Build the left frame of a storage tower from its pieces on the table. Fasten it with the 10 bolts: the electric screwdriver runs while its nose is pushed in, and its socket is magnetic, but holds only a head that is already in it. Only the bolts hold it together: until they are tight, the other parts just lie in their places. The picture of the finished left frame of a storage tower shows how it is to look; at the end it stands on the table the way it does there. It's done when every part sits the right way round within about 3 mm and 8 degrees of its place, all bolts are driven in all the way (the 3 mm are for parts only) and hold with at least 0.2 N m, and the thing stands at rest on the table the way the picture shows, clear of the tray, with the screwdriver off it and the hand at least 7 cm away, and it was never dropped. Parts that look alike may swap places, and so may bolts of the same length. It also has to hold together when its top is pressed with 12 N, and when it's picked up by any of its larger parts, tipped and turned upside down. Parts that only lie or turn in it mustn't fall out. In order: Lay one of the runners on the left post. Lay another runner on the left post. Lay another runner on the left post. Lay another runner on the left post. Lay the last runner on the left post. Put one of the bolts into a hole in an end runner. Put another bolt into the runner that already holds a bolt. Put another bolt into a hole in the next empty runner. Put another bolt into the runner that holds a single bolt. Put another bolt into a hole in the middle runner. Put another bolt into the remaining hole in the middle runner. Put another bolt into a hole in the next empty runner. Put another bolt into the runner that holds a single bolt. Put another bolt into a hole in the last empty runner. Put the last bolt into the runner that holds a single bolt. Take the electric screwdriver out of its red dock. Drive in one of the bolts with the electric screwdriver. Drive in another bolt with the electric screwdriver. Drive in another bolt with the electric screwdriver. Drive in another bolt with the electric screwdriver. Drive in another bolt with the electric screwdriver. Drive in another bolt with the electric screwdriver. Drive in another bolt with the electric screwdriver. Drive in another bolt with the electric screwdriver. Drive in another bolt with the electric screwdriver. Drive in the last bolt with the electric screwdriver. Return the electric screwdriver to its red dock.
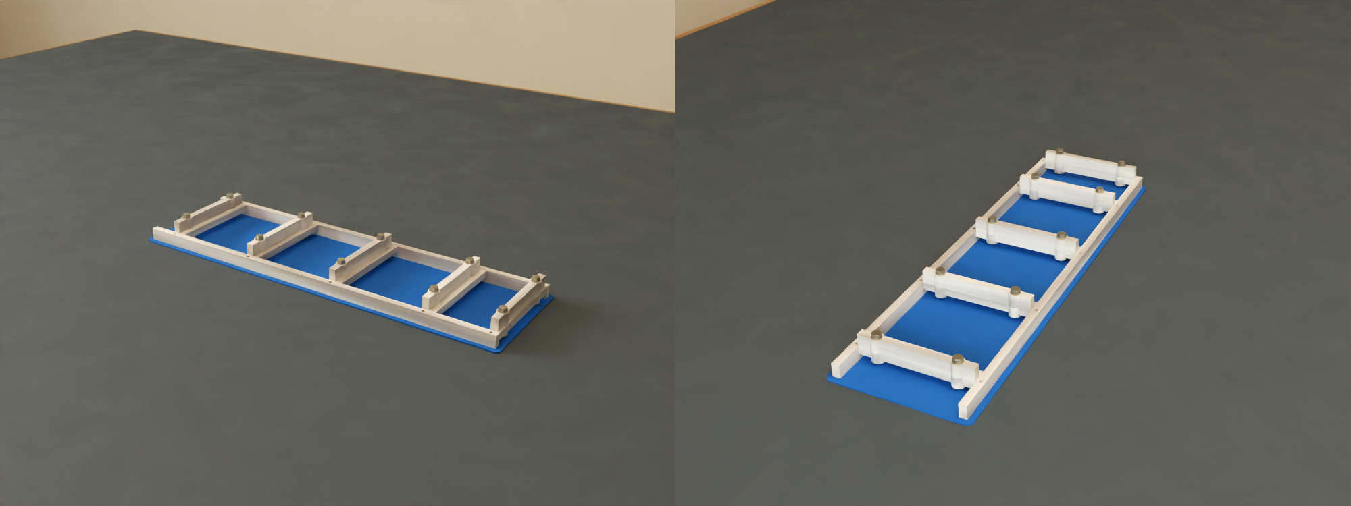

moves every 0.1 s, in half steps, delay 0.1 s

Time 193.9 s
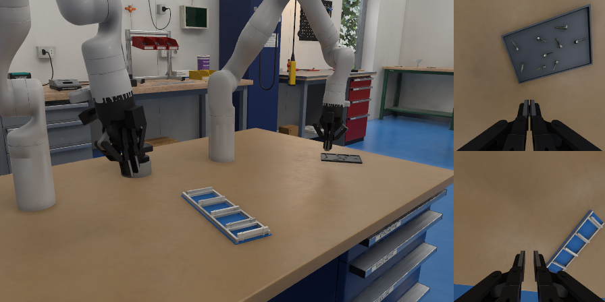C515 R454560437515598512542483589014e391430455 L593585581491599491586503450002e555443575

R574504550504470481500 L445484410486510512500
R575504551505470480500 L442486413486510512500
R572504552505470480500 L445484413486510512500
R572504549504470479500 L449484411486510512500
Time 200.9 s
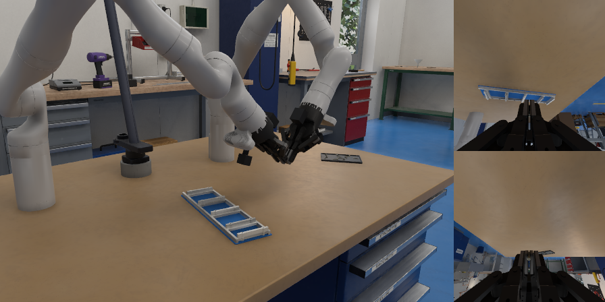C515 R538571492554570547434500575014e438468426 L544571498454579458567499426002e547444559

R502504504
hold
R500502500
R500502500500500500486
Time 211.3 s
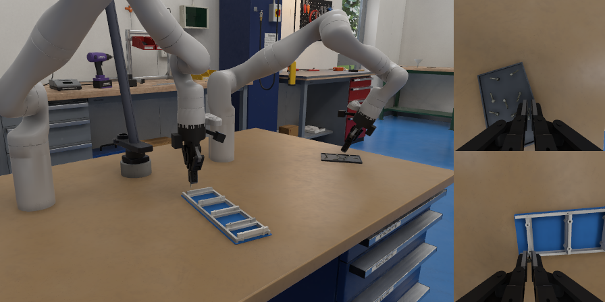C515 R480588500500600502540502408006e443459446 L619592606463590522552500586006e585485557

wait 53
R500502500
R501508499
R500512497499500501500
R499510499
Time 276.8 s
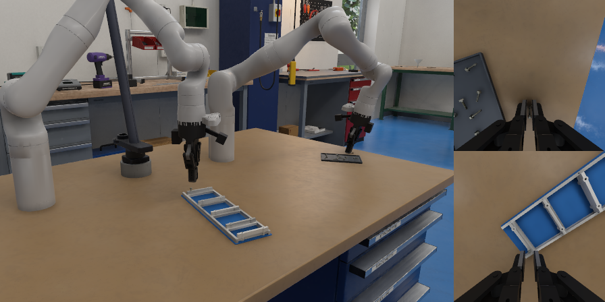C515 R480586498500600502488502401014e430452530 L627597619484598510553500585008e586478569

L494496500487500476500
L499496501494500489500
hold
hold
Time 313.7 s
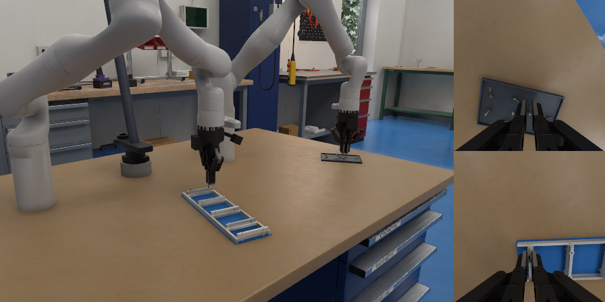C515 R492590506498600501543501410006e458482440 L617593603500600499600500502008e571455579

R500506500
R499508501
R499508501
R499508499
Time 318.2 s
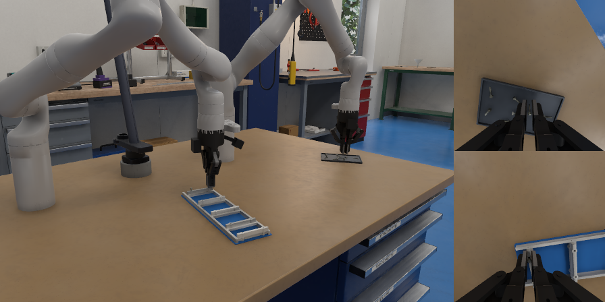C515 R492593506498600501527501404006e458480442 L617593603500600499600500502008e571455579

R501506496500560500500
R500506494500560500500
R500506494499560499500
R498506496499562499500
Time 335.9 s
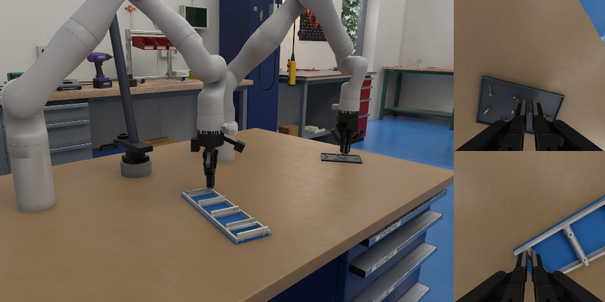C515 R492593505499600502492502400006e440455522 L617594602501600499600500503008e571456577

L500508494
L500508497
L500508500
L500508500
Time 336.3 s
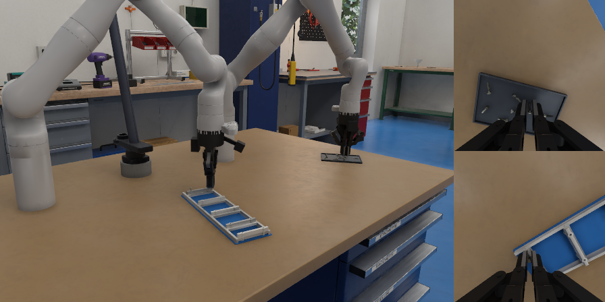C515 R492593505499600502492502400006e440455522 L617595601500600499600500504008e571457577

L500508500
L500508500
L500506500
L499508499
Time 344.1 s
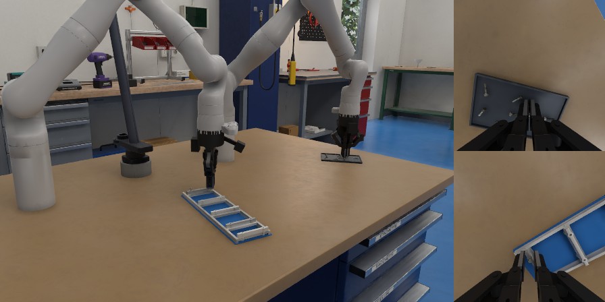C515 R492593505498600502492502400014e440455522 L617597601500600499600500504002e572457577

R501484499501498499500 L497478494
R501482499501494499500 L493474487499502501500
R504480496501488499500 L485472475497506503500
R508476497501480496500 L475472463495510506500
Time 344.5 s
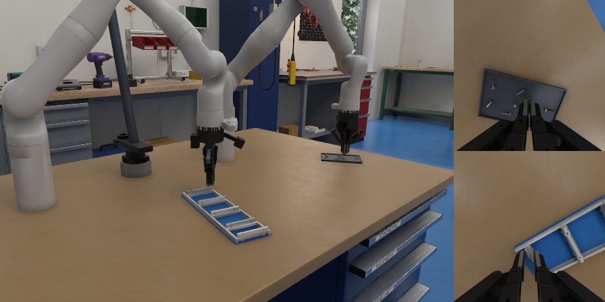C515 R492590505499600503495503400014e438454521 L616592599500600499600500503002e569455576

R513476495503470494500 L463470446493514507500
R514480497504462493500 L454472435492516509500
R518482492504456493500 L448478421490518510500e467478480
R518486492505452491500e501480435 L439484416489518512500
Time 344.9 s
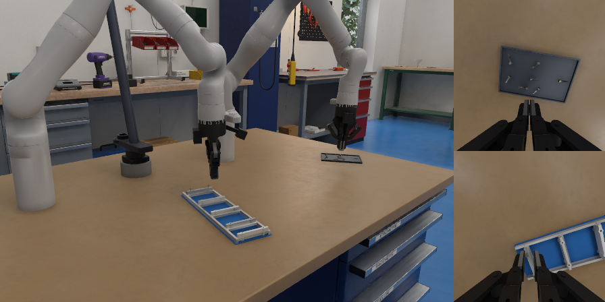C515 R494585504502600504515504401014e436450515 L609587589496600494600504494002e563449575

R520488494504448490500e502476414 L439484413488520510500
R520488491504446487500e501478405 L441484414486522509500
R521488492502446486500e497484415 L444486417486522509500
R518488490502450486500 L442488421485520510500
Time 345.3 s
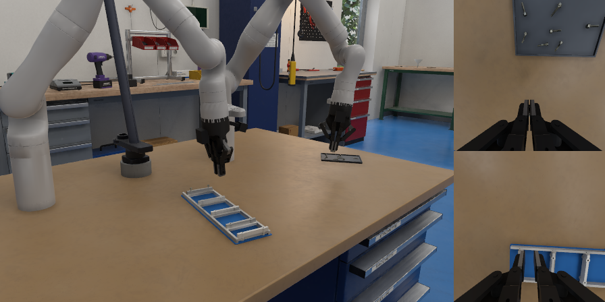C515 R499582502508599510555504417014e437446499 L595583569486598486597510476002e556445571

R517490494502450486500 L445488421485518508500
R520488491500450486500 L442488418485518508500
R520490491498450484500 L441486417485520508500
R521488492499450483500 L442484418485520508500e486494489
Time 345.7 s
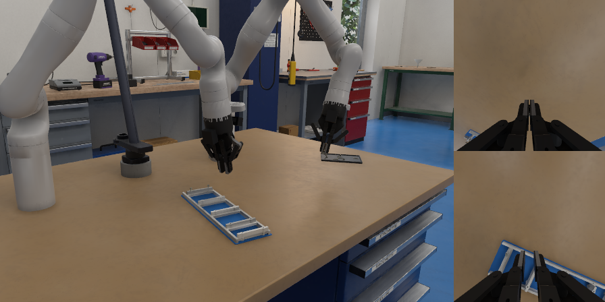C515 R503580501514598514582496444014e436444487 L582580551478595479591513462002e552443570

R518490492499450483500 L441486417483520509500
R518492492497448483500 L439488416482518508500
R520492491495448482500 L441488414480518506500
R522490491497450480500 L441486411482518505500
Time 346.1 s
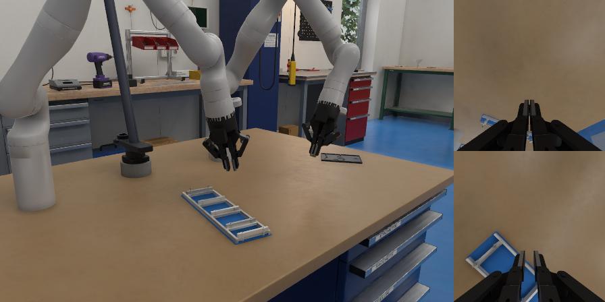C515 R506578500520596518596484479014e435444478 L569577533469591471584512447002e549442568

R521490492497450480500 L441484411482518505500e490500482
R521490492495448479500 L438484409482518505500
R520488491494448478500 L439486413480518506500
R520486491492448476500 L445488418482516505500
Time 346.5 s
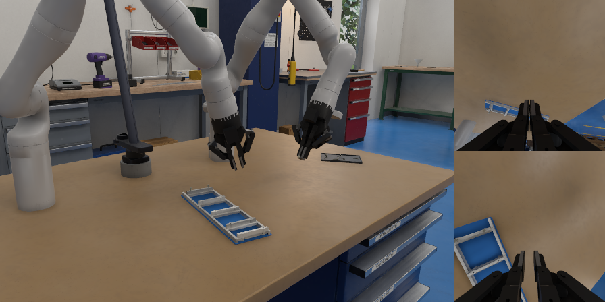C515 R510575498526594524594470517014e435445467 L556574514462585465576507435002e547442565

R518488492492448476500 L451488429483514503500
R520490491491450475500 L461490442484512502500
R521488489491450475500 L472494457487508502500
R521488492491450475500 L481496471492504503500
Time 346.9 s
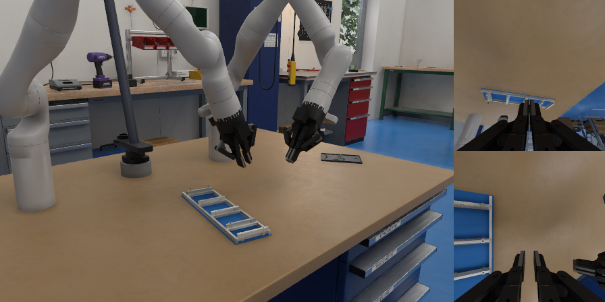C515 R514573496532590528574457552014e434447456 L546572500456580460568501427002e548443562

R522488491489452473500e495522441 L488496483496502502500
R522488494488452472500 L494498492497502500500
R521488492488452472500
R522490491486452471500
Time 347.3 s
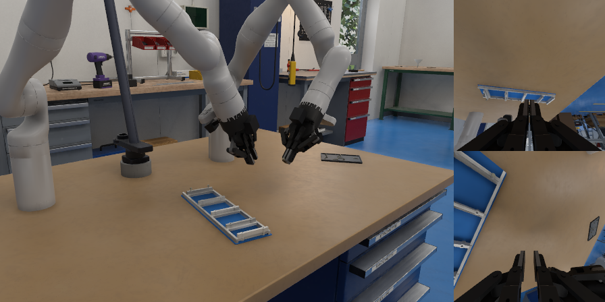C515 R518570494538586533540452578014e432451444 L544571497454579458567499425002e548444561

R522490491485454472500 L501500501
R521490492485454472500
R520488491485454469500
R520490491483454468500
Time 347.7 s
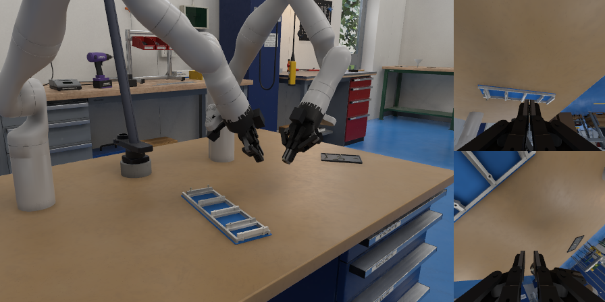C515 R523568492544582538500458591014e431456434 L544571497454579458567499426002e548444561

R521488492483456468500
R521488492483458468500
R521490489482460469500
R521494495482462469500
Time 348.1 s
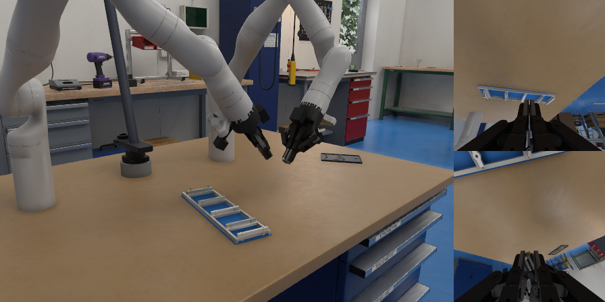C515 R528566489549576543462475589014e430464423 L544571497454579458567499426002e548444561

R523498496485466472500
R521504501487472476500
R521508504490478482500
R520512508493484487500
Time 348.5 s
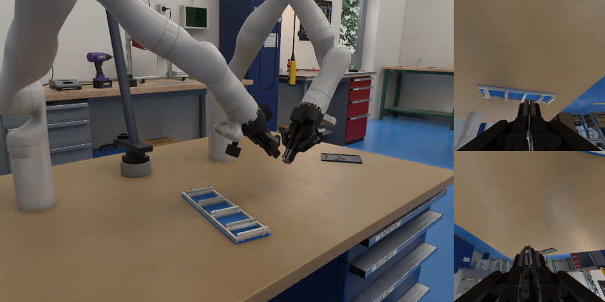C515 R532566489553571546439494579014e430472416 L544571497454579458567499426002e548444561

R519516509494490492500
R515518514
R510516510
R507510507
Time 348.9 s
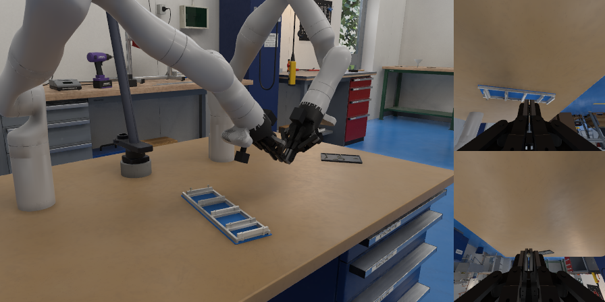C515 R536569491553570547434500575014e434476415 L544571497454579458567499426002e548444561

R504506504
hold
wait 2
R500500500
hold
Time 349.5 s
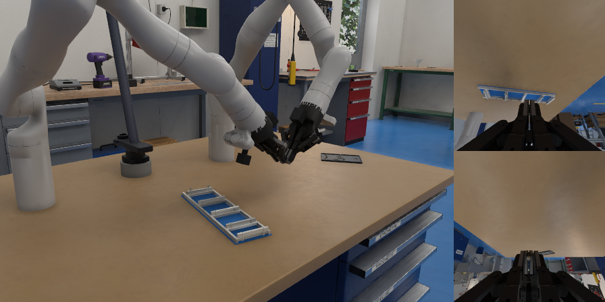C515 R537571491553570547434500575014e436477416 L544571497454579458567499426002e548444561

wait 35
R501502501
R503504500
R504504501
hold
R503502503
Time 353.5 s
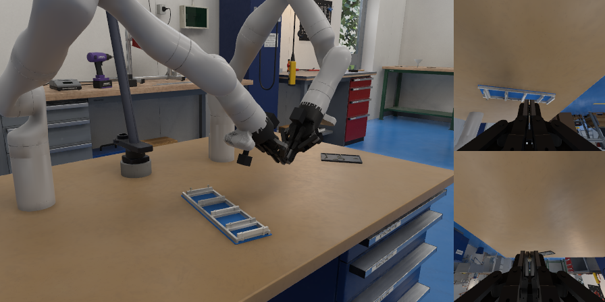C515 R538571491553570547434500575014e437478416 L544571497454579458567499426002e548444561

R501502501
hold
R500500500499500499486
hold
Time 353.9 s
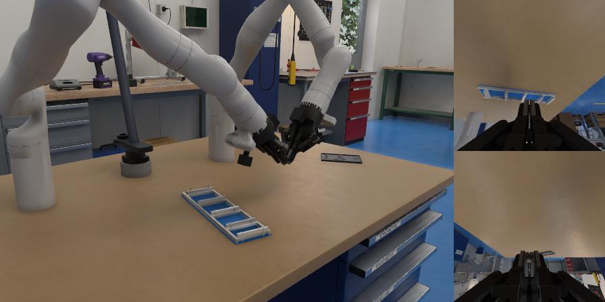C515 R538572492553570547434500575014e437478417 L544571497454579458567499426002e548444561

hold
hold
hold
hold
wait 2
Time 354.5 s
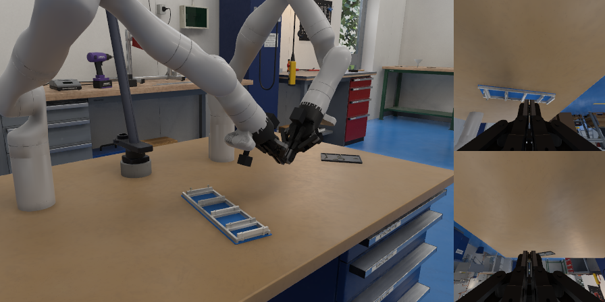C515 R538572492554570547434501575006e437477417 L544571497454579458567499426002e548444561

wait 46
L500500500500500500514
L500500500500500500504
hold
hold
hold
L502496504
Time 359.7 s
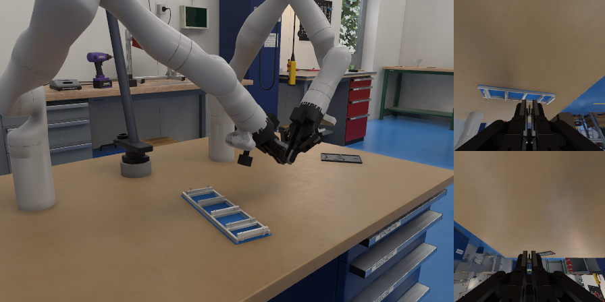C515 R538572492554570547434501575006e437477417 L544571497454579458567499426010e548444561

R497498500 L504492507
R494494500500498500500 L509486511501496501500
R491490497 L510478512504494501503
R487490502494494497500 L516468518509488503503
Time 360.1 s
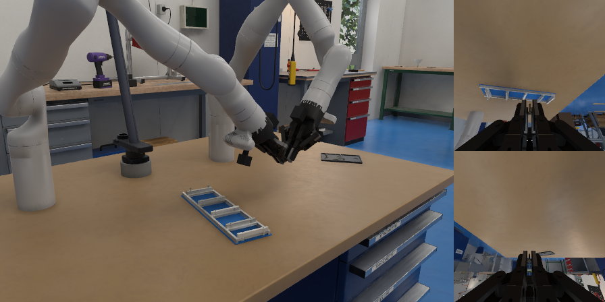C515 R537571492553570547433501575006e437477417 L545570498454579458567500426010e548443562

R479492511490488496500 L519460523513484507503
R472494523483482495500e496474519 L526454530516476509496
R468494531477478492500 L529448533522468512500
R464496541474472492500 L528446535523464513500e455478507
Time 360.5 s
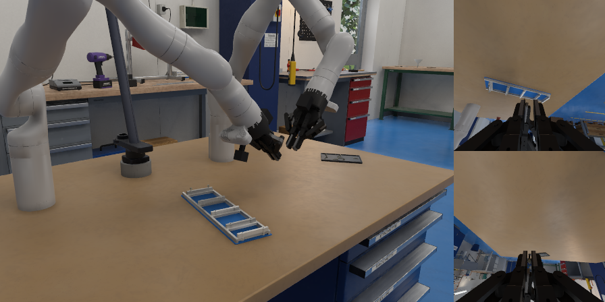C515 R533569494552572546428508569006e435474418 L549561503456580459576509435013e542438566

R465498544473470494500 L524448533523464513505
R465502546471468492500 L524452533523464513500
R463504551471466492500 L522454535524462512500
R465506549471464492500 L522454535524460512500
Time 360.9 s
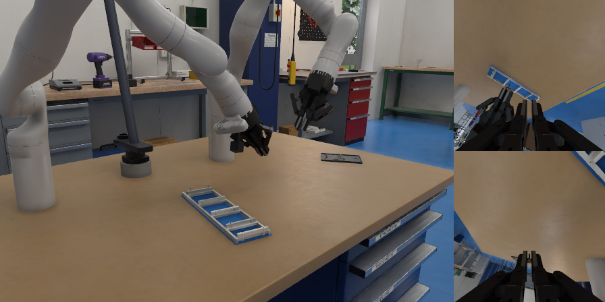C515 R526569503546578542416524548006e436466427 L555550511459583461589525461008e533434569

R465506544471462492500 L522452535523460513500
R466504536471462492500 L524454536523460513500
R467504529473462494500 L524452536524460512500
R467504524473460497500 L525452535524458512500
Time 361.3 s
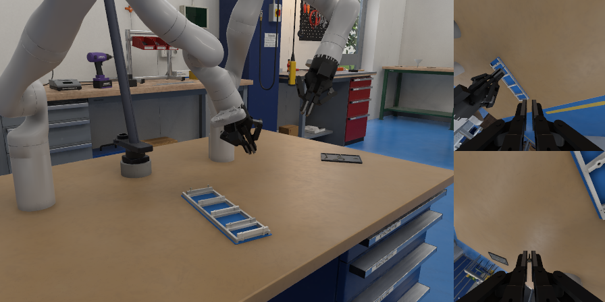C515 R519570512540584537409537517006e439460437 L560540519463586464592538495008e528431573

R467504515473458497500 L524454536524456512500
R468504508473456497500 L527458539524454512500
R466506501473454497500 L528462540524454512500
R466506498474450498500 L528470543524452512500
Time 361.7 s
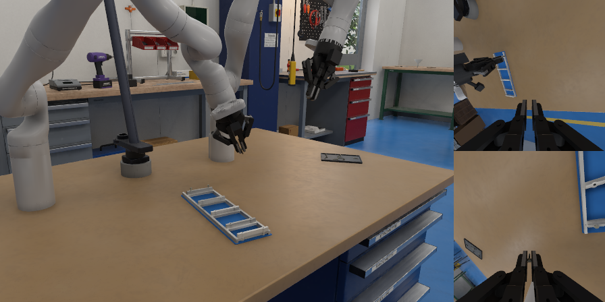C515 R512570515533589531410540480006e440460440 L565530526467589468584543532008e523430575

R466506495473450499500e514518491 L527478542523450511500
R467506491475450501500 L528490543523448511500
R467506488477448501500 L528498543523448511500
R470508483479448502500e515528484 L527502542523448511500
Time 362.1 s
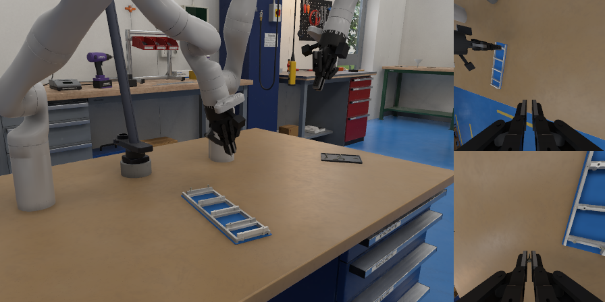C515 R505571514524594524426534442006e443463439 L572525536471591472562541567008e522429576

R472510474479450502500 L527504539522450509500
R476510464480452503500 L525504537520452508500
R477512457482454505500 L524504536519454507500
R477516446483452506500e510548460 L525504537520452505500
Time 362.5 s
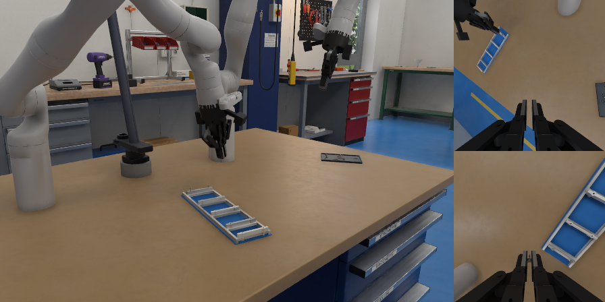C515 R499573509516597517453522414006e445467435 L577526545474593476529532590008e524430575

R474522437483448506500e518580440 L528506540520448505500
R475524427485448508500e516592436 L528504543519446507500
R478522430486450509500e513588446 L528504543519446507500e509506484
R481522435486456509500 L528504543519446507500
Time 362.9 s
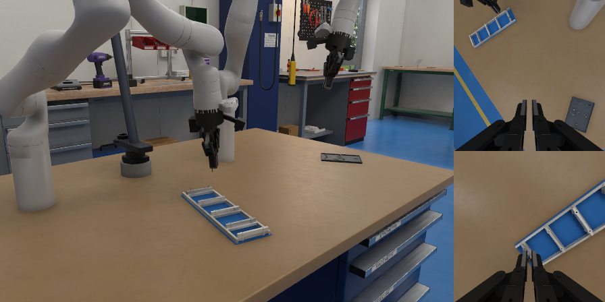C515 R494577496506599509488510401006e447481424 L583527553478595480491519598008e525430574

R484526447487462507500 L528504540519446504500
R487528458492470506500 L531506543517444502500
R489528468495476506500 L530508542516444504500
R494524480497484503500 L530518544516444504500
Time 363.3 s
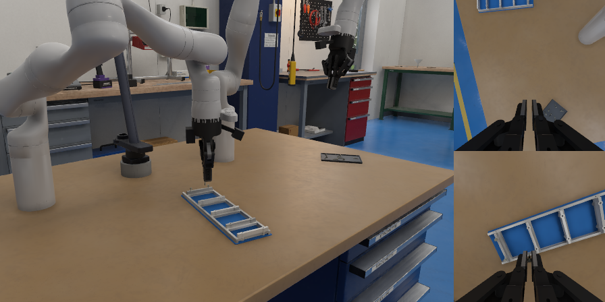C515 R490582485499600503517503401006e447490418 L589527562482597484452506587008e527431571

R497522492 L530528544517444502500
R500518494 L528540543516444501500
R501512499 L527548542513444501500
R500506500500500500500 L527562542513444501500
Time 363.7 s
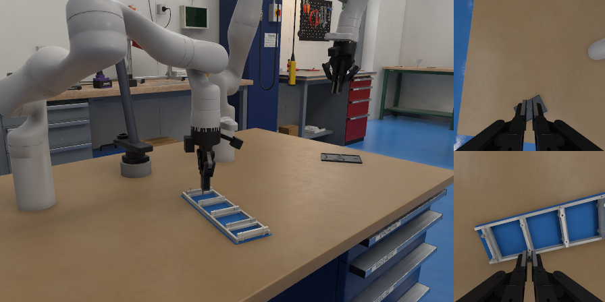C515 R489587482498600501524502403006e447493416 L595533572486598488420496560008e532434568

L530572542513444498500e541528465
L528580540513444498500
L527582544511444497500
L527584544511444497500
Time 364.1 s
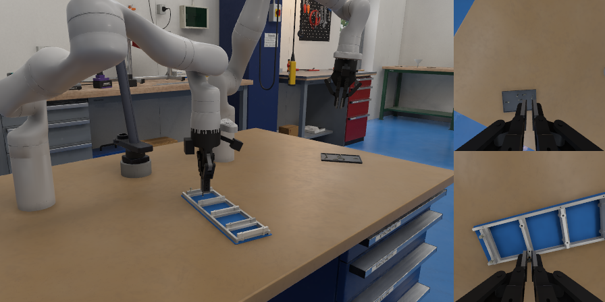C515 R489587482498600501524502403006e447494416 L601548581490599492403491521008e541440561

L530580542508442497500
L529580539508442497500
L530580544510444495500
L525582543508448494500
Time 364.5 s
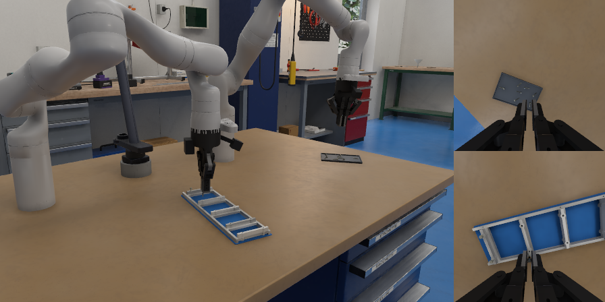C515 R489587482498600501524502403006e447494416 L607565590494600495403493478008e554449555

L524578536505452494500
L519572529504460496500e549554486
L516564521504468496500
L513552518503478497500
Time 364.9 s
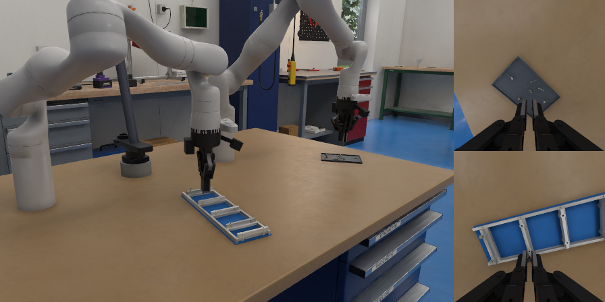C515 R489587482498600501524502403006e447494416 L612582597497600499416497445008e566461552

L509540511503486497500
L503530506501492499500
L501520501
L500510503
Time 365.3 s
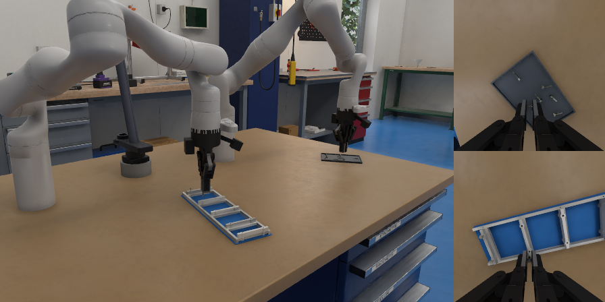C515 R489587482498600501524502403006e447494416 L614592600499600500424499435008e571468551

hold
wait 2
L501500499
hold
hold
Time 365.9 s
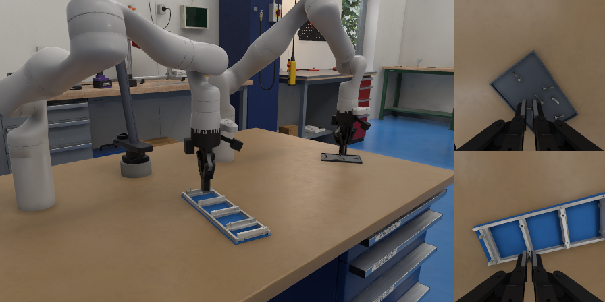C515 R489587482498600501524502403006e447494416 L614593600499600500424499435008e572469551

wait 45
R500504500
R499510501
R497512500
R497510500
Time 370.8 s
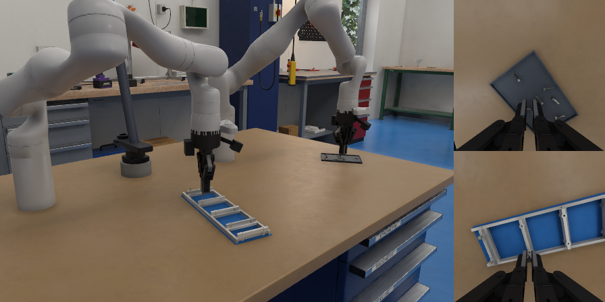C515 R489589482498600501524502403006e447494416 L614593600499600500424499435008e572469551

R500508500
R500508500
R500506500
R500504500
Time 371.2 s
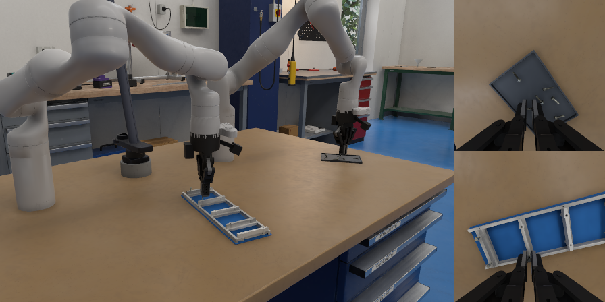C515 R489590482498600501524502403006e448495416 L614593600499600500424499435008e572469551

hold
hold
hold
hold
